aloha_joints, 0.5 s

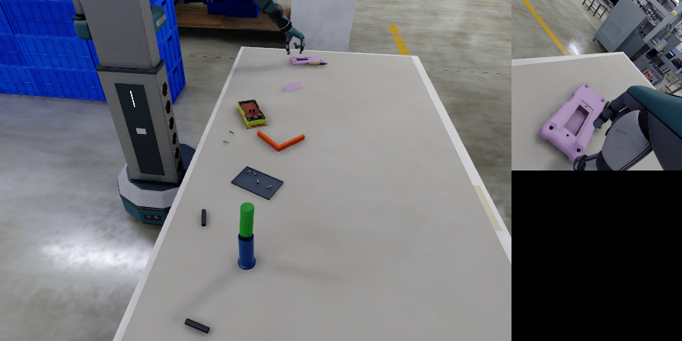R joints 71 74 57 11 3, 320 -694 832, 3 1 -100, 29 -96 0, 31, tips 15 15 124, 15 78 126, 6 44 74. Torso joints 710. Base. Camera -1441 -726 1551, 74 10 -66, 13 -99 0
[1.236, 1.299, 1.003, 0.191, 0.052, 0.32, 0.015, 0.015, 0.124, 0.015, 0.078, 0.126, 0.006, 0.044, 0.074, 0.710, 0.000, 0.000, 0.000]

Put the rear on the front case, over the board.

[1.235, 1.299, 1.003, 0.191, 0.053, 0.32, 0.015, 0.015, 0.125, 0.015, 0.078, 0.126, 0.006, 0.044, 0.074, 0.710, 0.013, 0.000, 0.000]
